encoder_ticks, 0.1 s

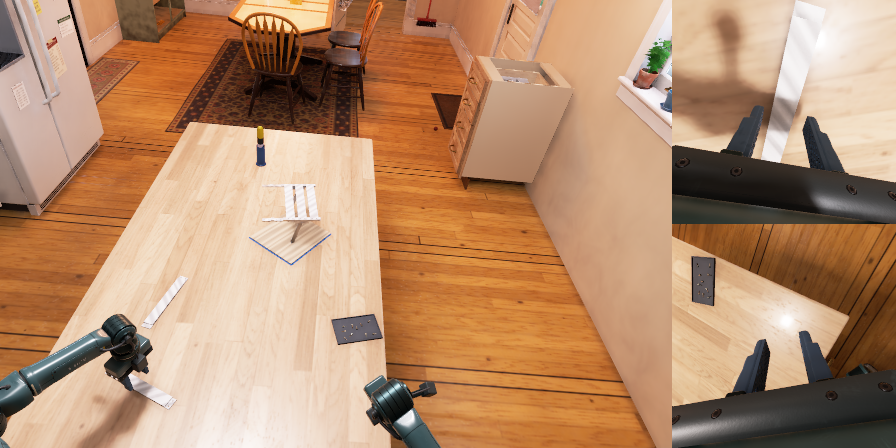R joints 113 54 -89 105 -91 90 -89, 507 -245 240, 41 0 -91, -59 -76 -27, 35. L joints 95 66 -100 89 -87 85 -76, 476 405 48, 0 0 -100, 99 -15 0, 47. Torso joints 256. Base. Camera -19 -201 1180, 75 17 -64, 29 -95 9
3329,2659,1031,3242,1010,3067,1039,35,3132,2796,914,3061,1053,3017,1184,47,256,0,0,2048

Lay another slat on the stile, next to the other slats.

3330,2659,1031,3242,1010,3067,1039,35,3127,2797,912,3062,1049,3010,1186,47,256,0,0,2048
